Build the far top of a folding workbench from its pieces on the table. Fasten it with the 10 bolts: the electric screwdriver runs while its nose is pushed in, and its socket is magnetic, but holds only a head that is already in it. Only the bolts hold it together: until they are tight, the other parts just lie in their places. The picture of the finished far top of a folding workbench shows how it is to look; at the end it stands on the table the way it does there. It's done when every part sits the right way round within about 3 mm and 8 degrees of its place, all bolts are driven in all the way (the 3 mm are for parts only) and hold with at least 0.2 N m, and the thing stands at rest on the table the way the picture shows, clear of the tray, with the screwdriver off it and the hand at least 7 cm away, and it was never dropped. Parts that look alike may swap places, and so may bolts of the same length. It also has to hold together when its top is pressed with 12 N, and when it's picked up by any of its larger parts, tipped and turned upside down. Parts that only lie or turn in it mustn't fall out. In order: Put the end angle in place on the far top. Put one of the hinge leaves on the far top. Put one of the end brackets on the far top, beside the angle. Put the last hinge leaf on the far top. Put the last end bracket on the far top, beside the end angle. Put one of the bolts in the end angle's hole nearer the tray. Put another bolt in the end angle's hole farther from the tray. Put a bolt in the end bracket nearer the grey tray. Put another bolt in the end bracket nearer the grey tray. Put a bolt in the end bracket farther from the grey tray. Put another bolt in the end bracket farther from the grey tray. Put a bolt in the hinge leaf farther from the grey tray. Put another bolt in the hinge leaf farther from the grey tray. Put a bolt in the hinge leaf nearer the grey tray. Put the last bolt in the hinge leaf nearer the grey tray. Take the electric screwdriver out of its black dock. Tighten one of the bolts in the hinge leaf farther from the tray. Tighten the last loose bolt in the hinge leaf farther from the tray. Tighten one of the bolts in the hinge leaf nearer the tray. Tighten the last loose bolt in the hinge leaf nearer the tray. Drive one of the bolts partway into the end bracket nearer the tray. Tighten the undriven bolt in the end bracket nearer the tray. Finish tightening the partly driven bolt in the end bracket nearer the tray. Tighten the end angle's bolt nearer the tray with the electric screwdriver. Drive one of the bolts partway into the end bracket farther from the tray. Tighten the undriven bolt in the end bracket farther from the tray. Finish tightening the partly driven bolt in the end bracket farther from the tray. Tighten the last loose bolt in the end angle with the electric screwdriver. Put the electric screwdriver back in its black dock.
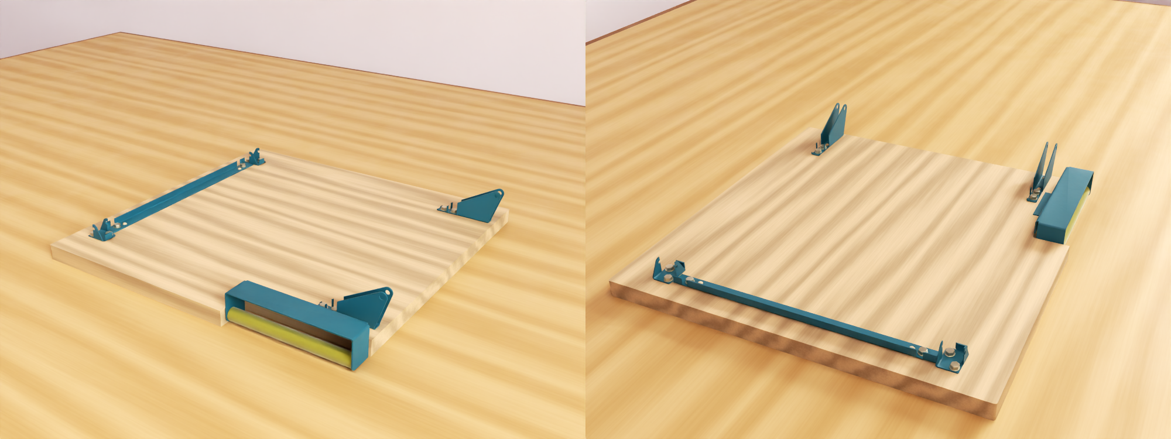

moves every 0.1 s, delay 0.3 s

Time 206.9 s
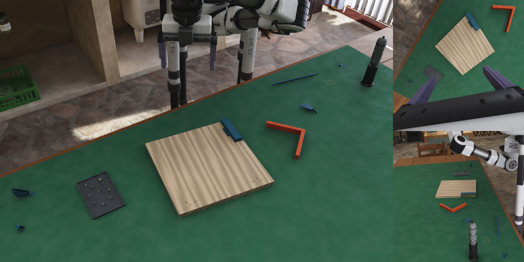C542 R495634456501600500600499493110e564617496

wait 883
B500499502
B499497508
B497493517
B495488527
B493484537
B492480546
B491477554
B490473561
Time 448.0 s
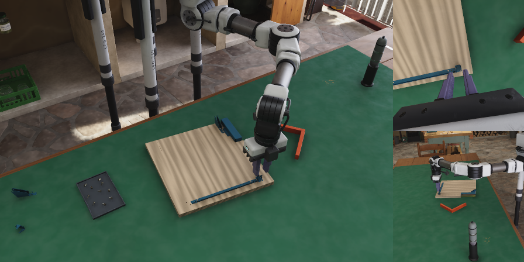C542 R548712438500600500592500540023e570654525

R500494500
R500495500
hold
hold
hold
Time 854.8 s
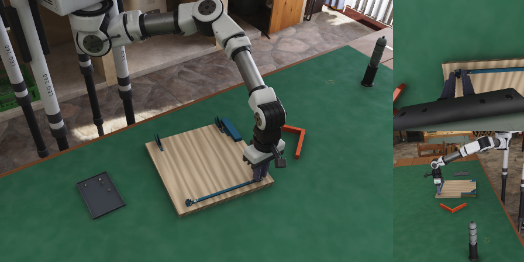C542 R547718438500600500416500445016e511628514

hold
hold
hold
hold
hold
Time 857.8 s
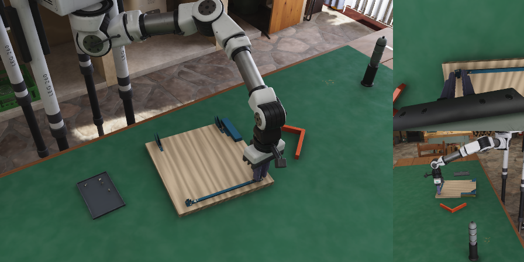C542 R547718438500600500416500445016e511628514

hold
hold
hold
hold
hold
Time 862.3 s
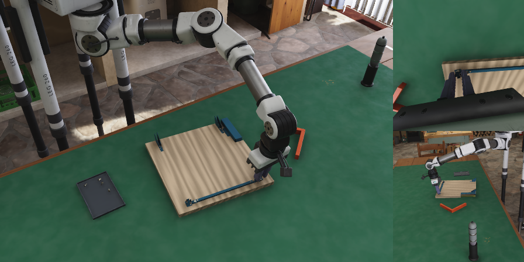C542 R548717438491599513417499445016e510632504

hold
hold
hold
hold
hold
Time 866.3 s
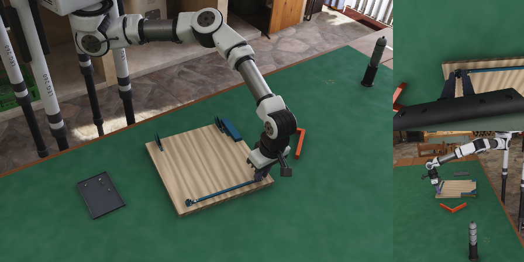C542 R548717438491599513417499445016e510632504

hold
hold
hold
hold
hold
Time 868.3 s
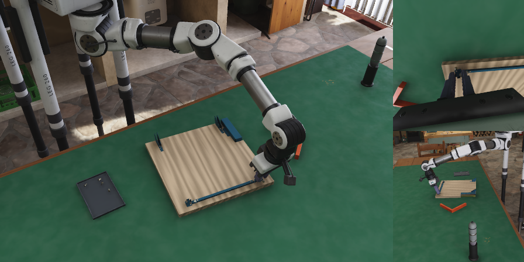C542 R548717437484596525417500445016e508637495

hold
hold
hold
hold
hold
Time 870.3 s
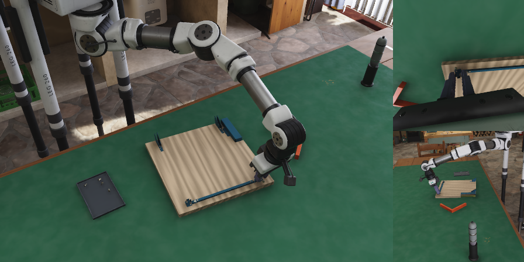C542 R548717437484596525417500445016e508637495

hold
hold
hold
hold
hold
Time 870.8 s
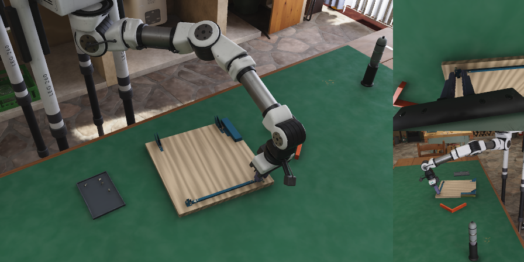C542 R548717437484596525417500445016e508637495

hold
hold
hold
hold
hold
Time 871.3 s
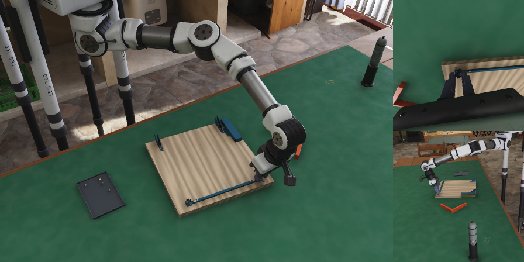C542 R548717437484596525417500445016e508637495

hold
hold
hold
hold
hold
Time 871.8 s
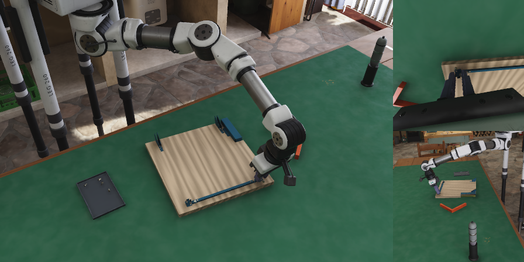C542 R548717437484596525417500445016e508637495

hold
hold
hold
hold
hold
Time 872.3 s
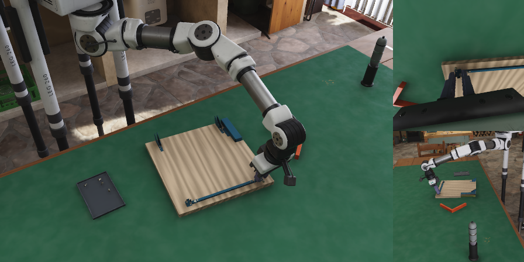C542 R548717437484596525417500445016e508637495

hold
hold
hold
hold
hold
hold
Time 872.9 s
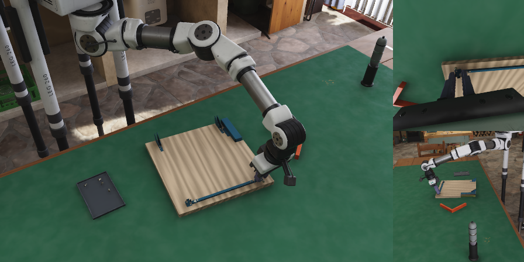C542 R548717437484596525417500445016e508637495

hold
hold
hold
R500500500499500500500
R500501500496500498500
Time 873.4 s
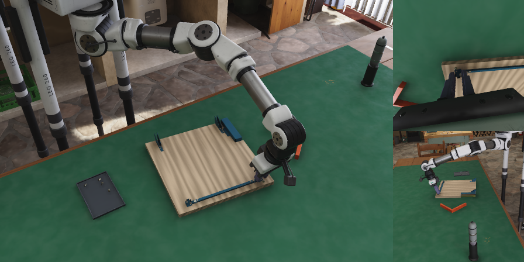C542 R548717437484596525417500445016e508637495

R500501500494500496500
R500501501492500495500
R499501501492500495500
R499501501491500495500
R499501501492500495500
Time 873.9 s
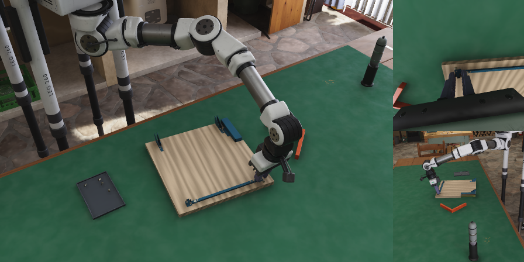C542 R548717437487597519417500445016e509635498

R500501501492500495500
R500501501494500496500
R500500500495500497500
R500500500496501498500
R500500500498504499500
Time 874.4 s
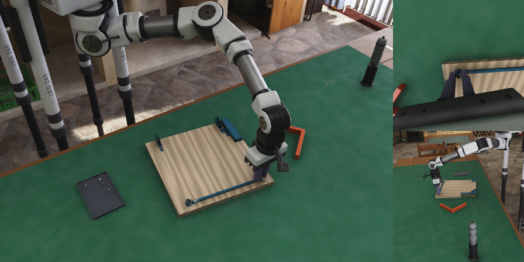C542 R547718438496600504416499445016e510630510

R500500500500506499500
R499500500500509500500
R499500500500509500500
R500500500500509500500
R500500499500507500500
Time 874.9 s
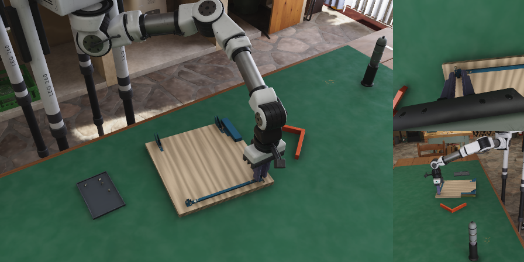C542 R548718438499600501413500450016e511629514

hold
hold
hold
hold
hold
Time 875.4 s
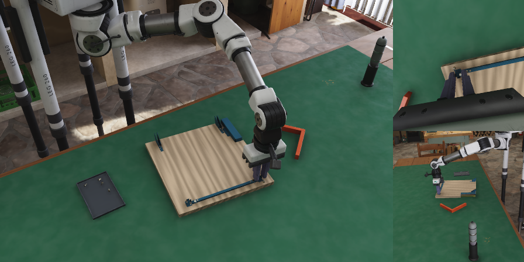C542 R547718438499600500408499461015e511629514

hold
hold
hold
hold
hold
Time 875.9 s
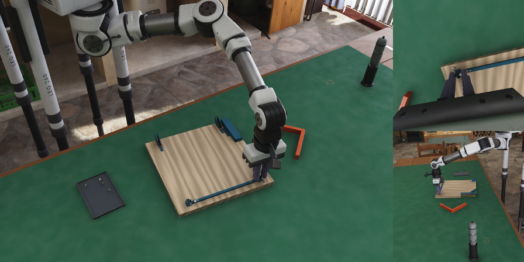C542 R547718438499600500408499460015e511629514

hold
hold
hold
hold
hold
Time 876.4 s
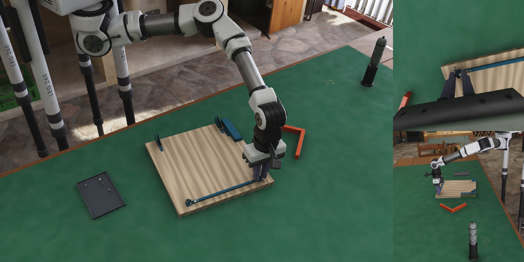C542 R547718438499600500408499460015e511629514

hold
hold
hold
hold
hold
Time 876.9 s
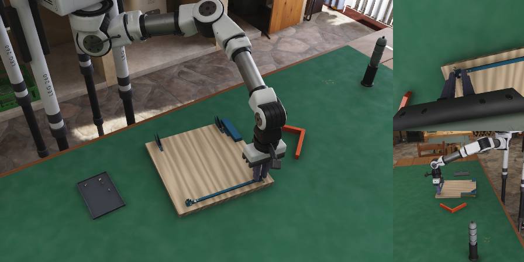C542 R547718438499600500408499460015e511629514

hold
hold
hold
hold
hold
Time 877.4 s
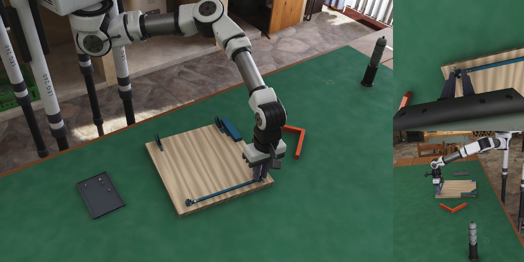C542 R547718438499600500408499460015e511629514

hold
hold
hold
hold
hold
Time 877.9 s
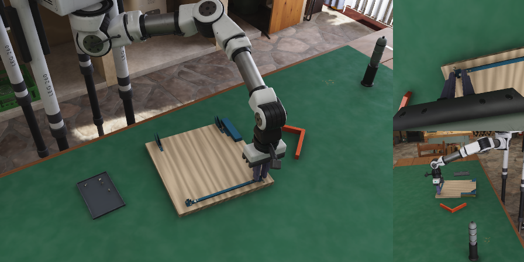C542 R547718438499600500408499460015e511629514

hold
hold
hold
hold
hold
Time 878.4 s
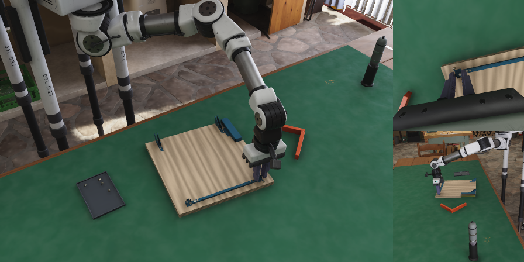C542 R547718438499600500408499460015e511629514

hold
hold
hold
hold
hold
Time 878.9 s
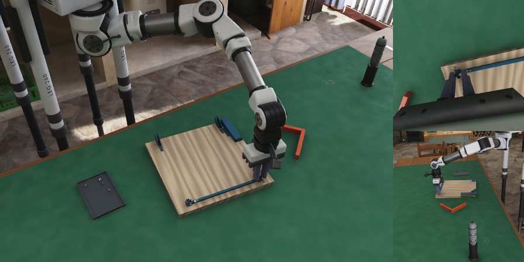C542 R547718438499600500408499460015e511629514

hold
hold
hold
hold
hold
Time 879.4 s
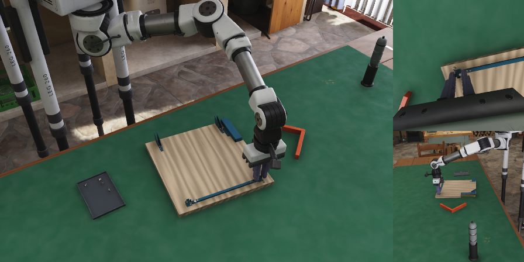C542 R547718438499600500408499460015e511629514

hold
hold
hold
hold
hold
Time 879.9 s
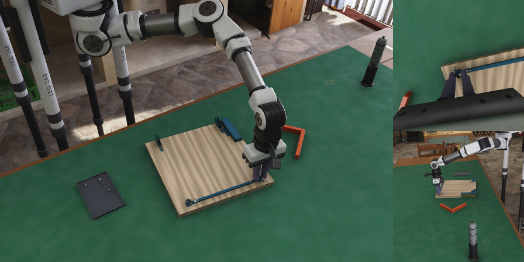C542 R547718438499600500408499460015e511629514

hold
hold
hold
hold
hold
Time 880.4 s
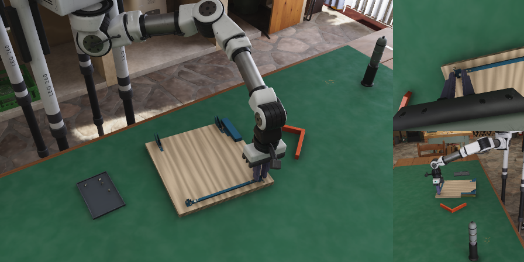C542 R547718438499600500408499460015e511629514

hold
hold
hold
hold
hold
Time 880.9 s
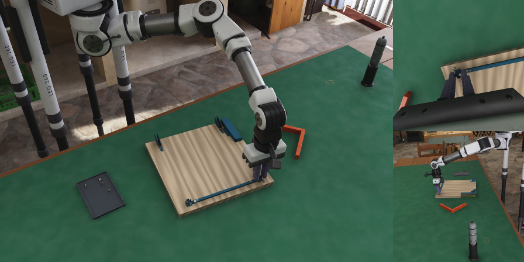C542 R547718438499600500408499460015e511629514

hold
hold
hold
hold
hold
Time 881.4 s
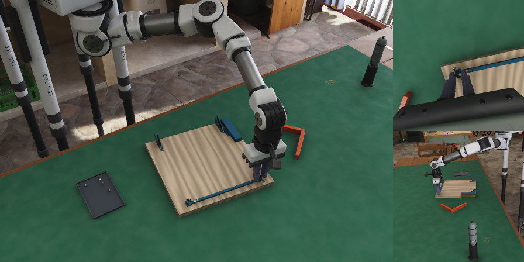C542 R547718438499600500408499460015e511629514

hold
hold
hold
hold
hold
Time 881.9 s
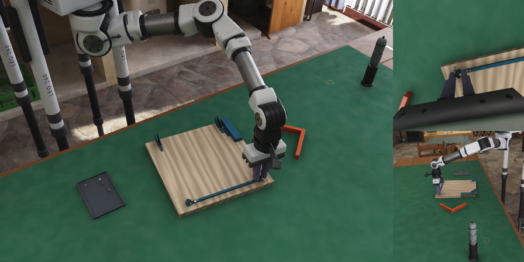C542 R547718438499600500408499460015e511629514

R500500500500500500514
R500500500500500500507
hold
hold
R500500500500500500496
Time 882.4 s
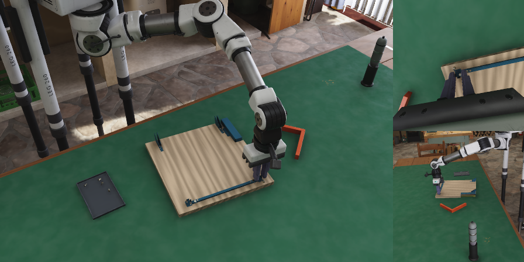C542 R547718438499600500408499460015e511629514

hold
hold
hold
R500500500500500500497
hold
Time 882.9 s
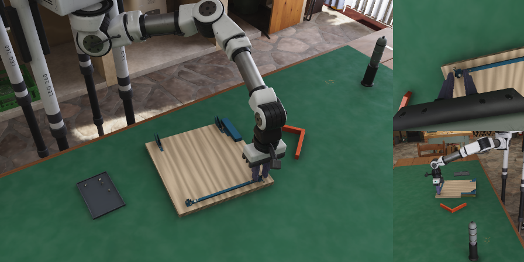C542 R547718438499600500408499460024e511629514

hold
hold
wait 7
R500497499
R501493499
R501489497
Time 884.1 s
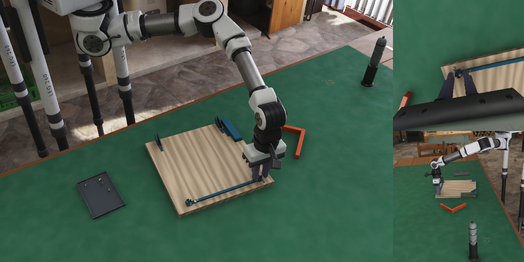C542 R547718438499600500408499460023e511629514

R502488495
R502490494
hold
hold
hold
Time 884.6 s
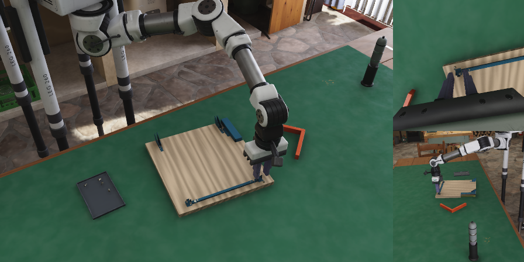C542 R548714436499600500408499460023e510628514

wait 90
R501501500500501500489
R502502499500503500500
R503504497500506500500
R504506494500509500500
R505508494500510500500
R505508495500509499500
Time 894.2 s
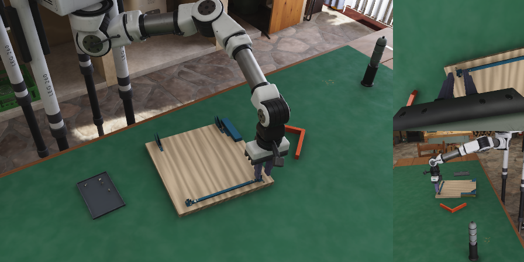C542 R549713436499600500407499463023e510628513

R504507497500506499500
R501506498
R500506499
R500506500
R500506500
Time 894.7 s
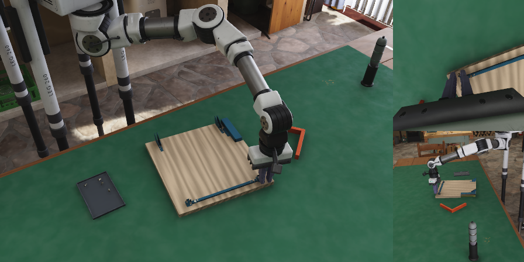C542 R551717433500600500403500476012e511632510

R500505500
R500503500
hold
hold
hold
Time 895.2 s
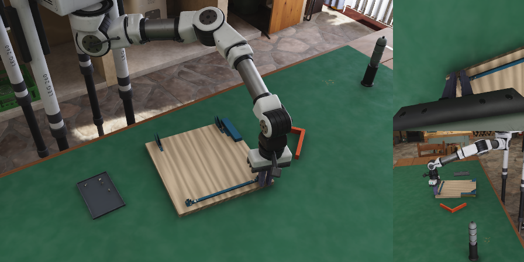C542 R551720433500600500403500476012e511633509

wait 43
R500500500500500500497
hold
R500500500500500500508
hold
R500500500500500500497
R500500500500500500497
hold
hold
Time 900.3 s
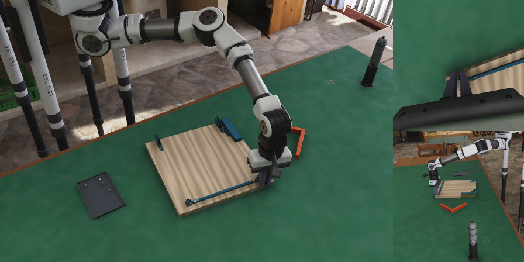C542 R551720433500600500403500476010e511634509

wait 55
R500497500
R499493499
R496486499
R490480499500501500500
R482475499
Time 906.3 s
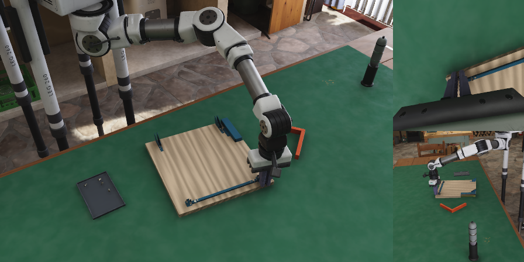C542 R551720433500600500403500476006e511633509

R473476498500502500500
R464481498500504500500
R456487496500507501500e494478506
R451494496500508501500e495486506
R448498495500509500500e499497507
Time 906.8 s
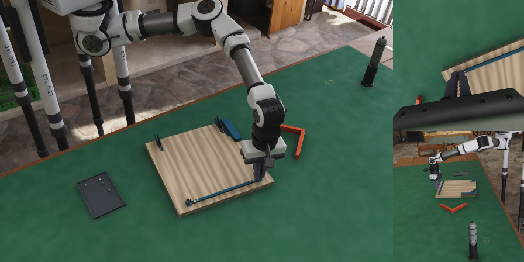C542 R544710433500600500403500478006e510626512

R447500495500509500500
R447500495500509501500e501500501
R446501496501509501500e502507500
R447500496501509500500
R447500496500509500500
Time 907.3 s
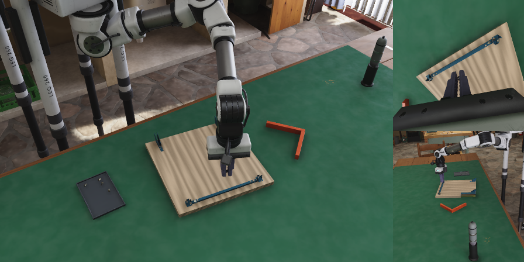C542 R519706431501600500400501492006e508620516

R447499496500509500500
R447500495500509501500
R448500495500509501500e502511485
R448500495500509501500e503516483
R447500496500509500500
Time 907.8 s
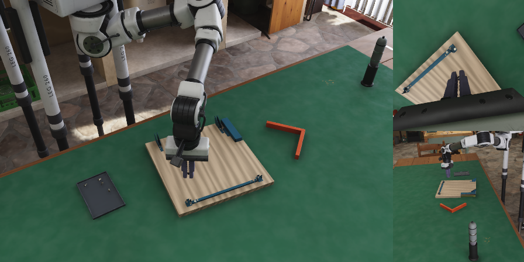C542 R492706429501600500400501507006e508619513

R447500496500509500500
R447499495500509500500
R447500495500509501500
R449502496500508501500
R452505496500507500500
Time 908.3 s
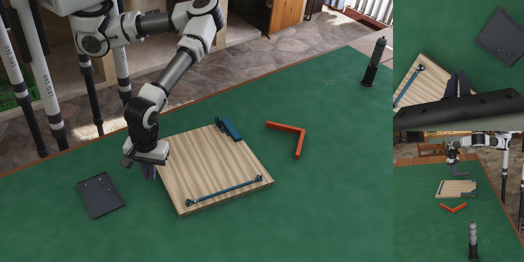C542 R466706427501600500403501523006e507622502

R458510496500506500500
R464516497500505500500
R471520498500503501500
R479521499
R486519499
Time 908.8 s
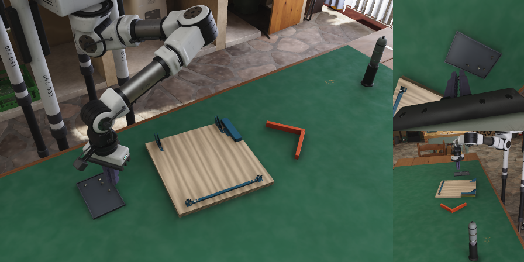C542 R441708424501600500407501536006e501622485

R491515499
R494509500
R497504500
R499501500
hold
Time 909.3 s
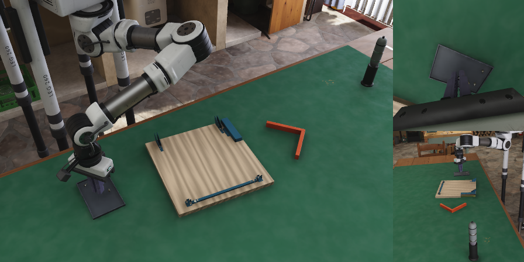C542 R430718424500600500408500539006e498628475

hold
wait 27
R501502500
R501504500
R501507501
R500508501
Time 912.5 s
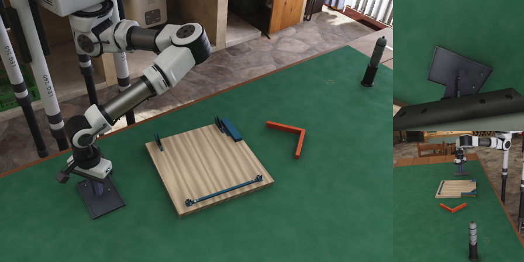C542 R430719424500600500408500539006e497629475

R501507500
R501505500
R500503500
hold
hold
